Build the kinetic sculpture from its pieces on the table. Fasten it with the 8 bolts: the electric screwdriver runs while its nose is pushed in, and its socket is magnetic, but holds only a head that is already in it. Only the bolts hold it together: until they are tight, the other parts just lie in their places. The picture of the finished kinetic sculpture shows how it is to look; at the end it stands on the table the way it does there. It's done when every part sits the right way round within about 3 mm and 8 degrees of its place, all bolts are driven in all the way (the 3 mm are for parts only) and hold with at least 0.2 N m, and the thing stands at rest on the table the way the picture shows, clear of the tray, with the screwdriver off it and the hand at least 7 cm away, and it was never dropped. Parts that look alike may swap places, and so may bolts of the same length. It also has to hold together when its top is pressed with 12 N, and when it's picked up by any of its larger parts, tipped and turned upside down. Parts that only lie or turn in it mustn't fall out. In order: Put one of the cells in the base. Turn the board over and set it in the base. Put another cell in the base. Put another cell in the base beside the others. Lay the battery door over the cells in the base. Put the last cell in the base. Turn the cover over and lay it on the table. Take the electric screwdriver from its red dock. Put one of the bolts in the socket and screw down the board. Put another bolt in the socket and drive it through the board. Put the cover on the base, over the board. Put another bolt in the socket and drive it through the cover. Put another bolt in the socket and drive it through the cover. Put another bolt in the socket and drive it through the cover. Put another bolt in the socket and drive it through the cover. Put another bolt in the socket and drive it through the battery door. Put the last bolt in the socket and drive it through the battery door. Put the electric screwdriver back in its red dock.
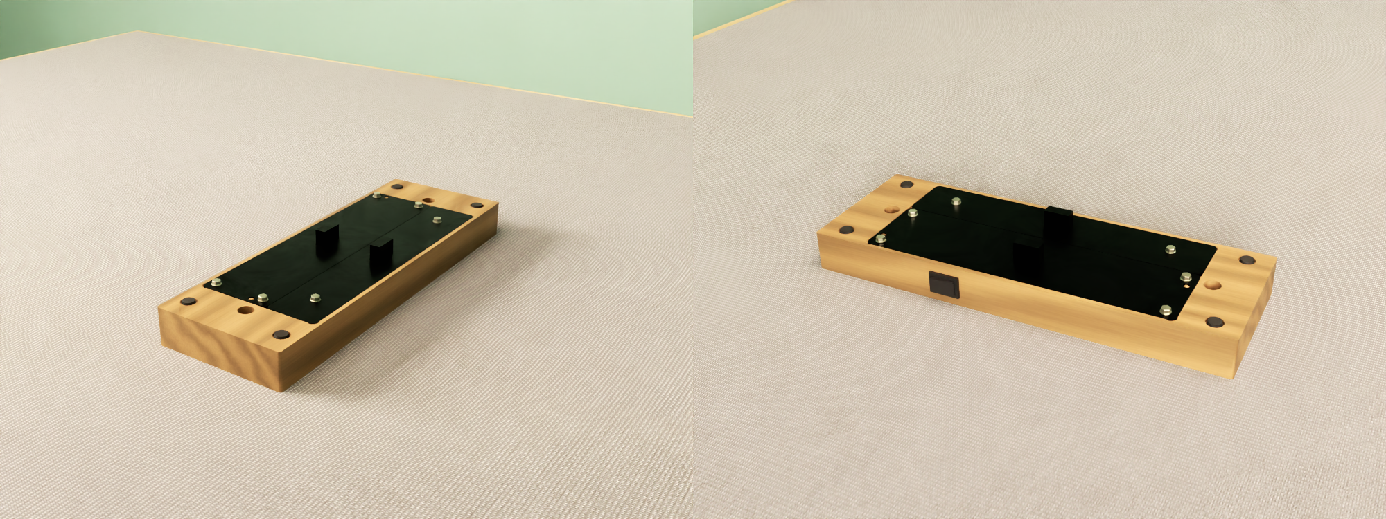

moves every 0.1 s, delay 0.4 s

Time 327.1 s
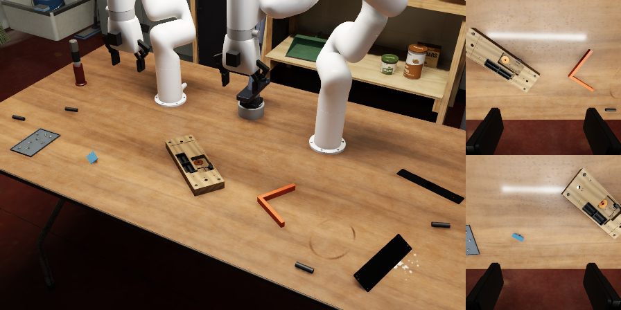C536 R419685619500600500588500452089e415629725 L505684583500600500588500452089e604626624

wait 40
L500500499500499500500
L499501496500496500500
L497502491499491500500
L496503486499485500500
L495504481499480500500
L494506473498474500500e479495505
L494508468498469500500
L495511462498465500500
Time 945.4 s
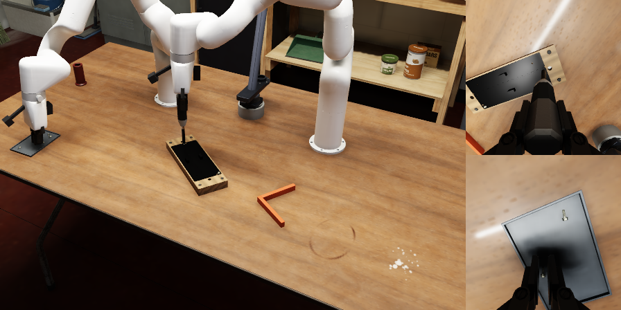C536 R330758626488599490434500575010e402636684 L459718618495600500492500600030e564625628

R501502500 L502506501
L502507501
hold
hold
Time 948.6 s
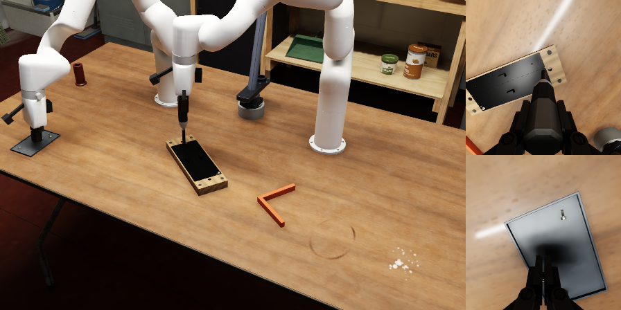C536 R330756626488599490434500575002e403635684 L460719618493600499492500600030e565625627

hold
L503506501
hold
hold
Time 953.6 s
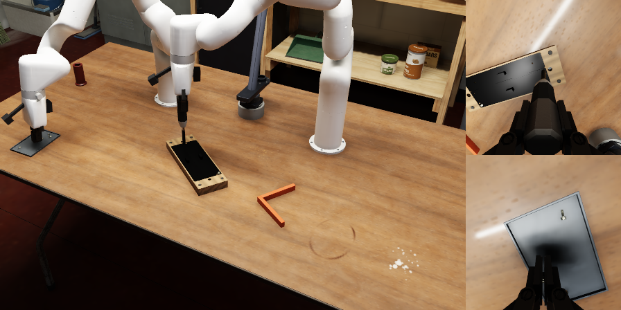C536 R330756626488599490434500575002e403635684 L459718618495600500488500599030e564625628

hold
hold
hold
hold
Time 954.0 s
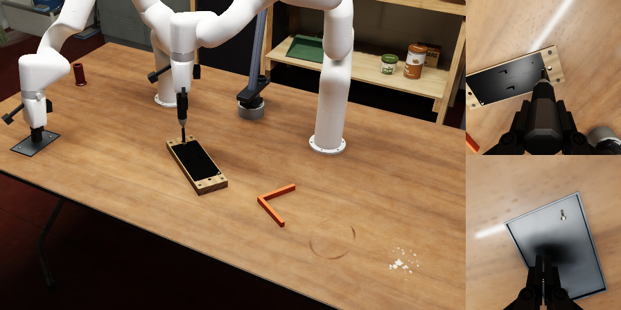C536 R330756626488599490434500575002e403635684 L459717618495600500487500599030e565625627

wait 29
R501496500 L500495499
R502489500 L500488499
R510480497499503498500 L498475493500503501500
R523474494498506496500 L495465484500507500500
R536474491497511492500 L493460473500511501500
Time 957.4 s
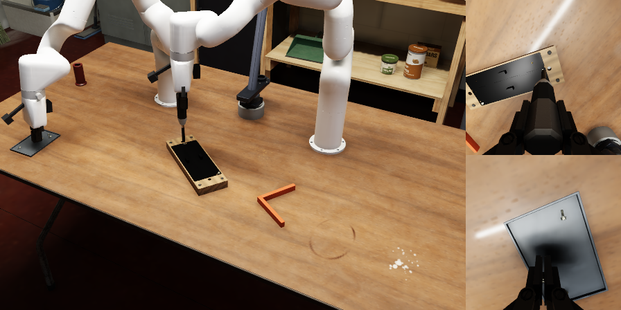C536 R330756626488599490434500575002e403635684 L459716619495600500487500599030e564625627

R544476490495518488500 L491460467501514503500
R549481490494522484500 L490465465504515507500
R552482490494522483500 L490469468508514512500
R554483489495522482500 L492473471510514516500
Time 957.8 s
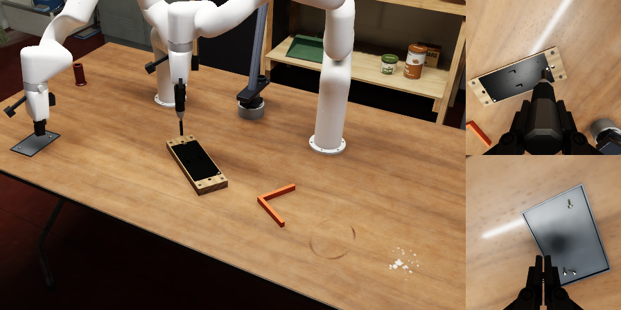C536 R337747625491599488439504579002e409632687 L458705614494600500494500600030e566625627

R551485489497522482500 L493473472510513517500
R551486488498522481500 L491475472509511516500
R553486488498521481500 L488478470508510516500
R554485488499521481500 L487488479505507511500
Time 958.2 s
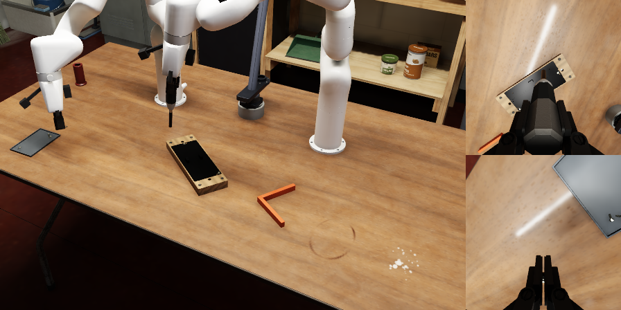C536 R357739620507598480468521592002e420627693 L454692600483598510515493599030e567625624

R553485487500521480500 L490502490502502505500
R554486487502520479500 L493508500
R554487487503520479500
R555486486503519479500
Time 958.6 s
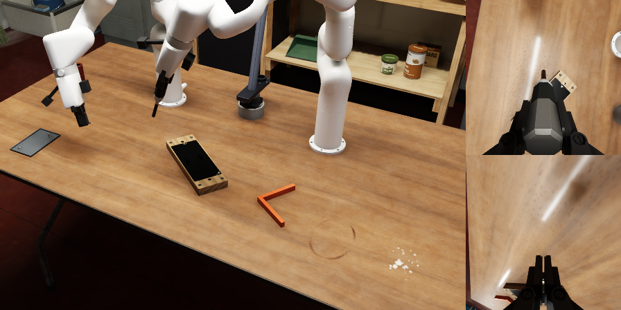C536 R379733615524593471505528596002e429624697 L449682589464590526534486593030e567625622

R554486487503518479500 L500500500
R552488487504516480500
R547493488504512484500
R536499490502507490500
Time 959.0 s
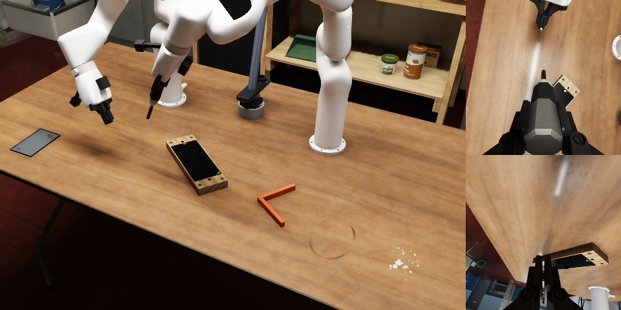C536 R402727609541584464541519589002e436623702 L447684587462589527535486593030e564625621

R524503492501503495500
R511504495
R505502497
hold
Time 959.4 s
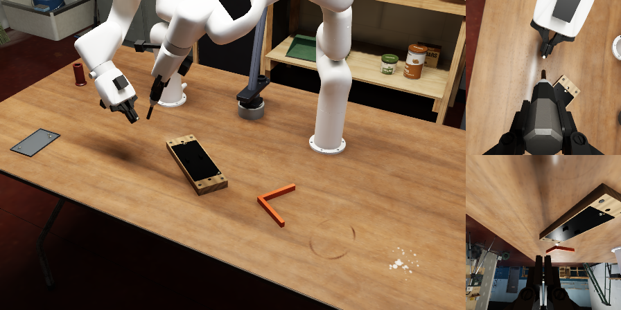C536 R423723604553574458561501579002e441623705 L447684588462589527535486593030e564625621

hold
hold
hold
hold
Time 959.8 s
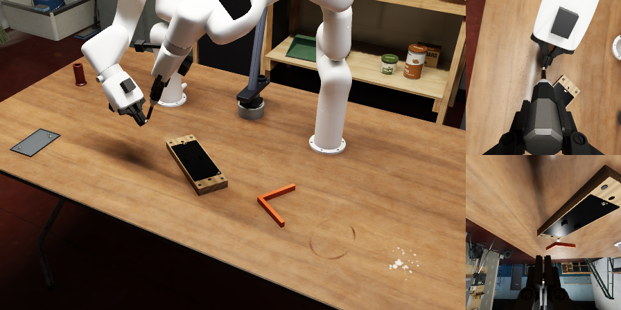C536 R428724602554573458562499578002e441623705 L447684588462589527535486593030e564625621

R500500500
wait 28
L498501501
L497503501
L496504502
R500499500 L497502501
L498501501
L499501501
L500502502
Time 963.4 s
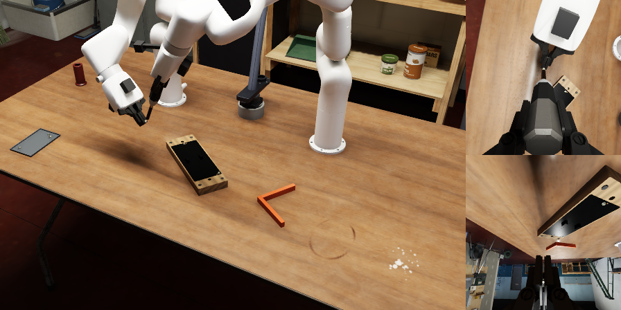C536 R428724602554573458562499578002e441623705 L446685588463589527535486593030e564626621

L500502502
L499501501
R500500500 L499500500501498500500
L500501500503492498500
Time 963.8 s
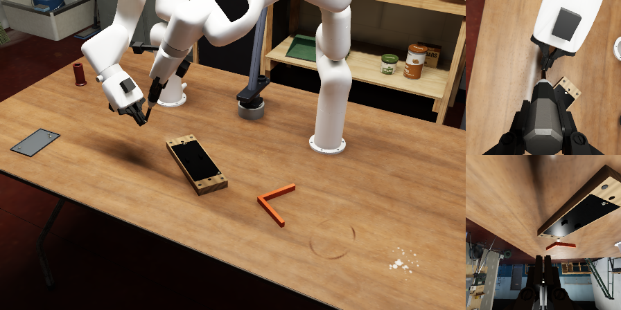C536 R428724602554573458562499578002e441623705 L445686588462589527535486593030e563626621

L500500500506486496500
L500499501507483495500
L500498501506483495500
L500498501506483496500
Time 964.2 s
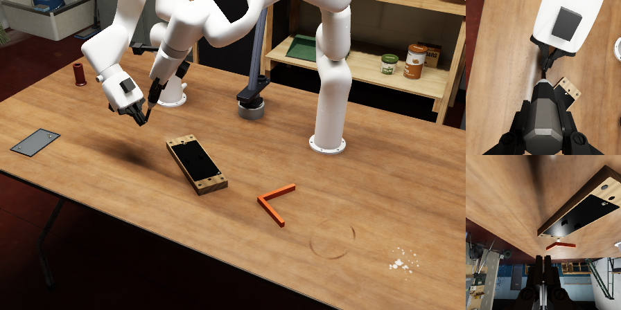C536 R428724602554573458562499578002e441623705 L445687589462589527534486593030e563626621

L500499501507484496500
L500499500507483495500
L499499501507483495500
L499499501506484496500
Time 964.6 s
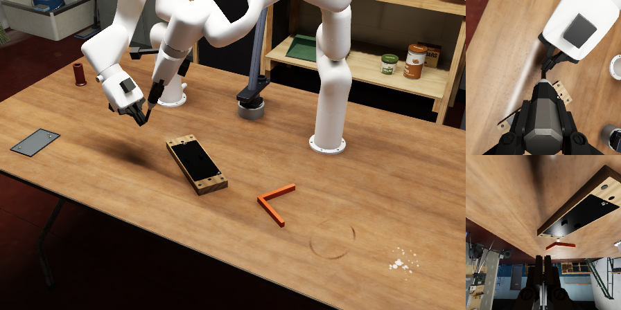C536 R428724602554573458562499578002e441623705 L445687589462589525510477597030e563626622

L500499501506484496500
L500499501506483496500
L499499500507483496500
L499499500507483495500
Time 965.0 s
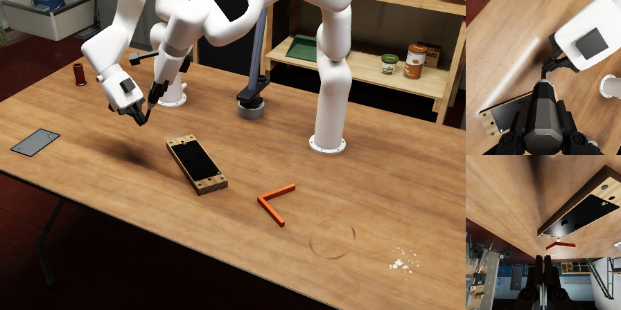C536 R428724602554573458562499578002e441623705 L445687589462589524484468593030e564626622

L499499501507483495500
L500499501506483496500
L500499501505485497500
L500499500503491498500
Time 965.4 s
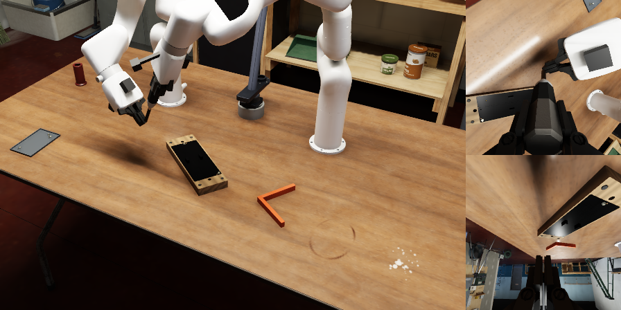C536 R427724602554573458562499578002e441623705 L445687589463590523460462583030e564625622

hold
hold
L500499499
hold
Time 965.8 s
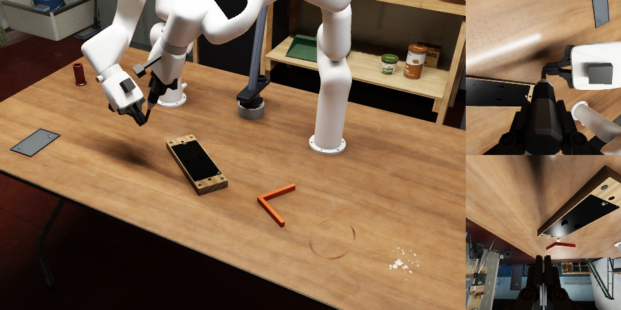C536 R427724602554573458562499578002e441623705 L445687590463590522438459567030e564625622

hold
hold
hold
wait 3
L500499500
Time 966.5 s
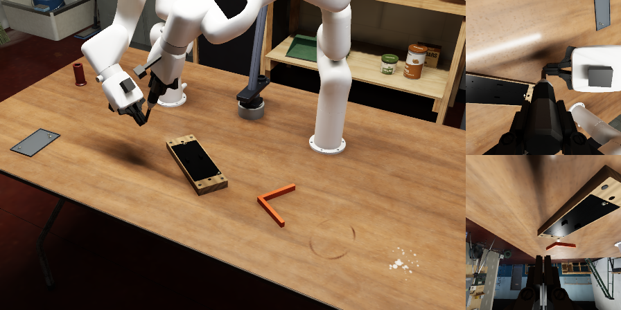C536 R428724602554573458562499578002e441623705 L445687589464591522436459565030e563626622

hold
hold
hold
hold
hold
hold
hold
hold
hold
hold
hold
hold
hold
hold
hold
hold
hold
hold
hold
hold
hold
hold
hold
hold
hold
hold
hold
hold
hold
hold
L500498499
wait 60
L500499500
R500501500500500501514 L500500500
R500501500500500501503
R500500501500500500500
R496494503 L502493499
R489490506499500500500 L506490497
R475491510498498503500 L518493491497502498500
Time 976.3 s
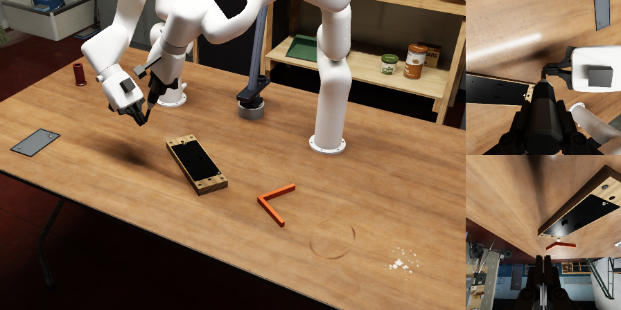C536 R427724602554573458562500578002e442623705 L445687589464591522436459565030e563626622

R463496514498494506500 L530504486494504495500
R452502517496487513500 L537517484491507493500
R450509518494480519500 L539524484489510491500
R450513516494477521500 L539531484489511489500
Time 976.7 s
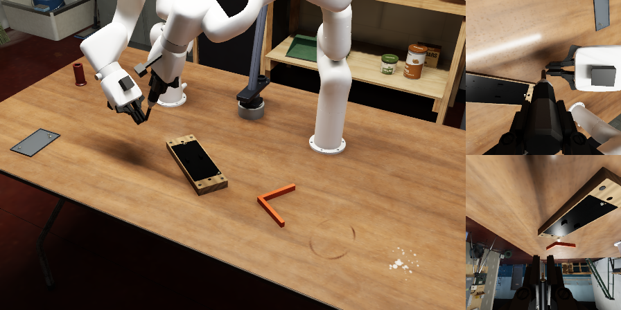C536 R426722603553573457562500578008e443623706 L446685589463590522437459565030e564625622

R448514516495475522500 L540533484489511488500
R449516517496474521500 L539534484489511488500
R451517517496473520500 L533534487490510489500
R451517517497473520500 L525533491493507492500
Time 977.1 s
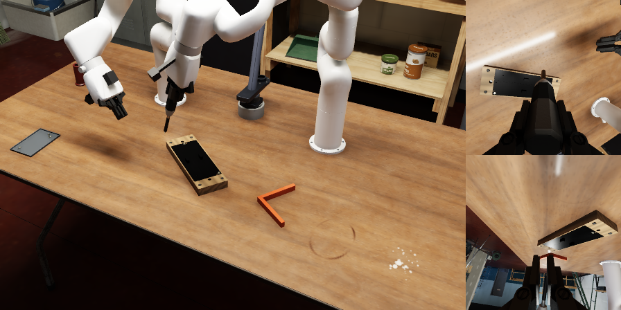C536 R408722610547579461547515587008e440623705 L460690582474596513440473575030e572624622

R452514515499473519500 L517530495497504495500
R450516515500472519500 L510524498499502498500
R451518516501472518500 L504516500
R452520517502472516500 L501507500
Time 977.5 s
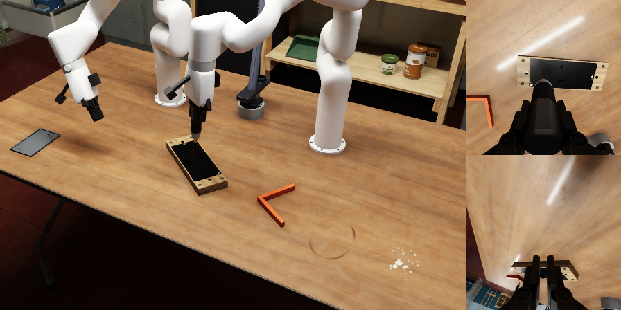C536 R386729618534589471504529595008e433623700 L475705575491600500450495587030e575623622

R450520517503471516500
R451523517504471515500
R452525516505471515500
R459529513505478511500
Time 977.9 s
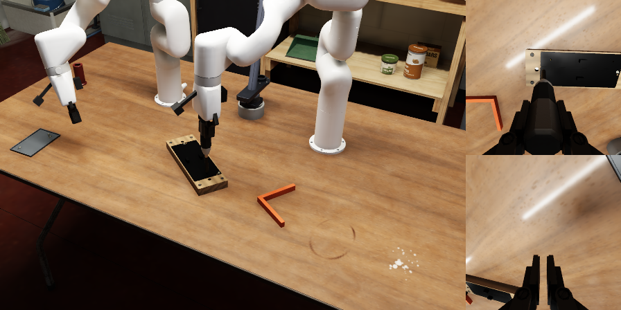C536 R366736625519596481459525588008e425625696 L480715574495600498453500589030e575623622

R466530509504485508500
R479526505502492504500
R491518500500497502500
R498509499
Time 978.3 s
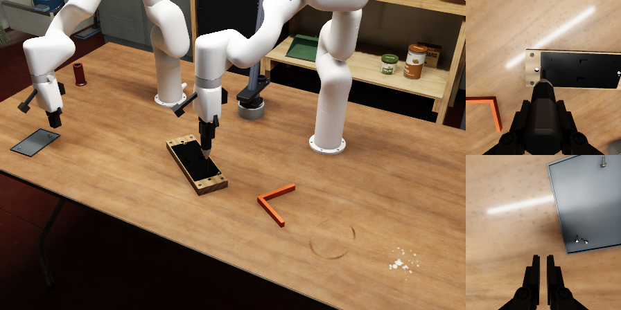C536 R345745632503600492422508562008e415629690 L480716574495600498453500588030e575624622

hold
hold
hold
hold
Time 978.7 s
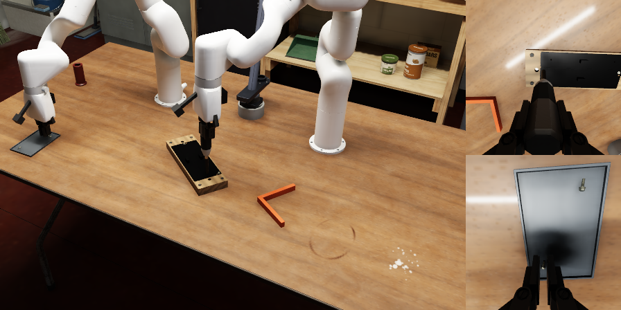C536 R335756635498600496413500550008e406633686 L480716574495600498453500588030e575624622

R500500500
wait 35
L500500500
L500501500
L501502500
hold
L500500499
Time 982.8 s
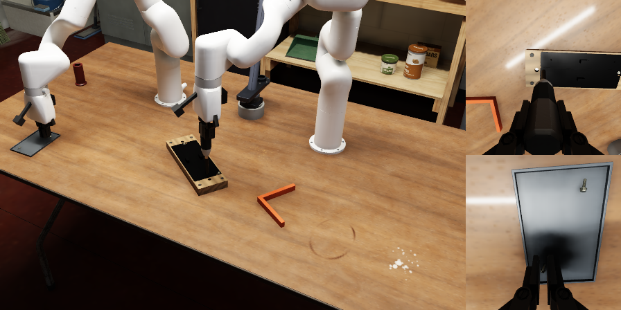C536 R335757635497600495414500550008e406634686 L480716574495600498453500588030e575624622

L500501499
hold
L500500500
L499500500
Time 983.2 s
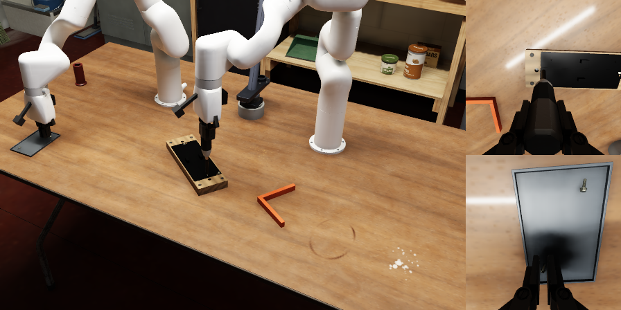C536 R335757635497600495414500550008e406634686 L480717574495600498453500588030e575624622

hold
hold
L500499500
hold
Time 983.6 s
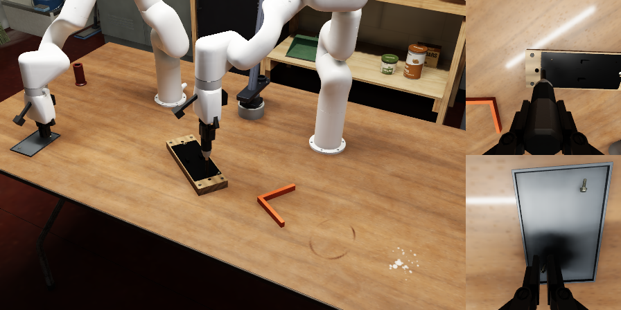C536 R335757635497600495414500550008e406634686 L481717574495600498453500588030e574624622

hold
hold
hold
hold
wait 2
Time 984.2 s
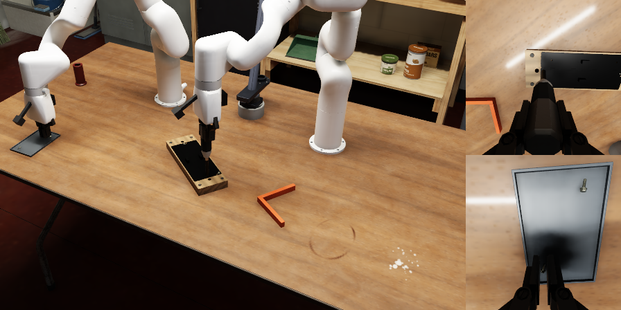C536 R335757635497600495414500550008e406634686 L480718574495600498453500588030e574624622

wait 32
R500502500 L500500500
R500505500 L500501500
R501507500 L501502501
R500506500 L502502501
R499505499 L503503501
R500504499 L503505501
R500503500 L503506502
L503507502
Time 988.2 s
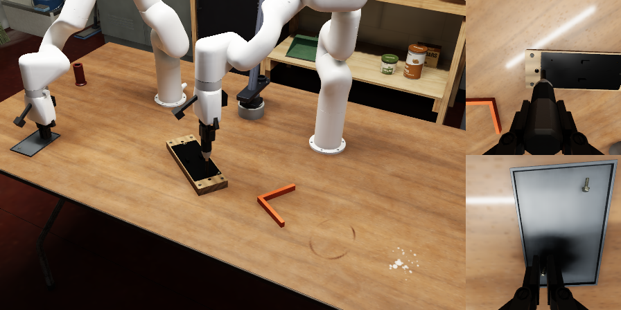C536 R335758635497600495414500550008e405634685 L481718574495600498453500588030e574624622

R500502500
R500502500
hold
R500502500500500500495
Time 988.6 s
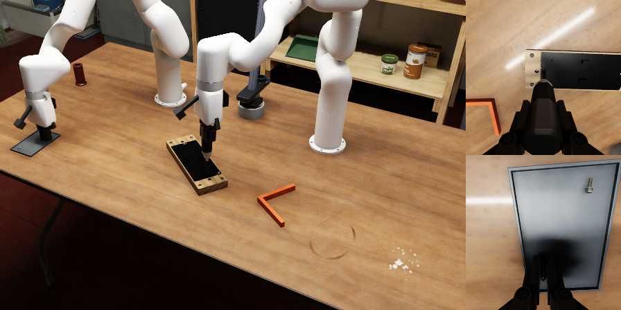C536 R335760634497600495414500550008e404635684 L481718574494600497453500588030e575623622

hold
L502506501
R500502500500500500494
R501499500
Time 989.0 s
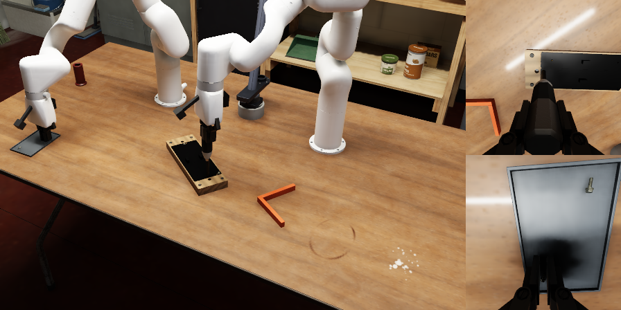C536 R335760635497600495414500550008e404635684 L481719574494600497453500588030e575623622

hold
R500502500
hold
R500502500
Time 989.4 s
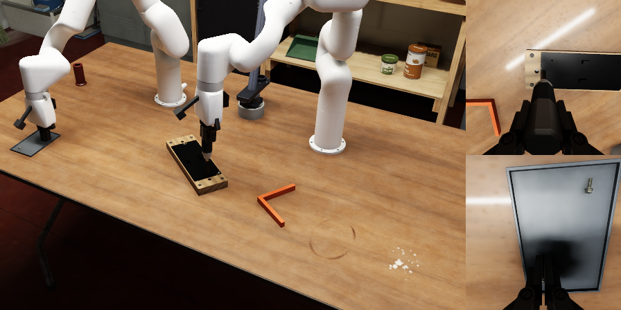C536 R335760635497600496414500550002e404635684 L481719574494600497453500588030e575623622

hold
L502506501
R500500500
R500498500
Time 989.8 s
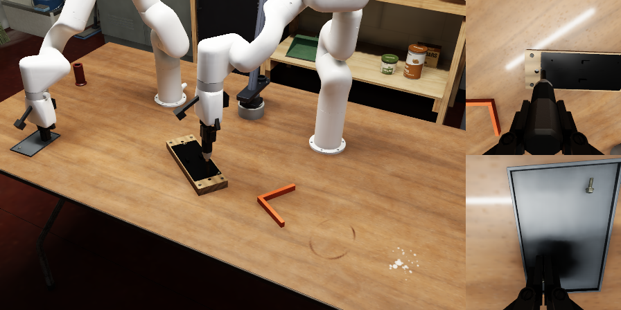C536 R335760635497600496414500550002e404635684 L481719574494600497453500588030e575623622

R500495500
R500492500
R500491501 L503506501
R500492501
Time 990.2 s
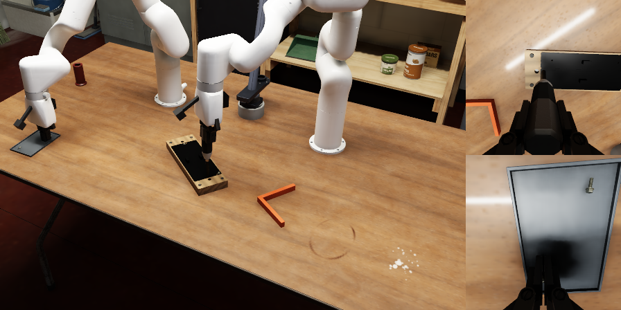C536 R335760635497600496414500550002e404635684 L481719574494600497453500588030e575624622

hold
L502506501
hold
R500500500
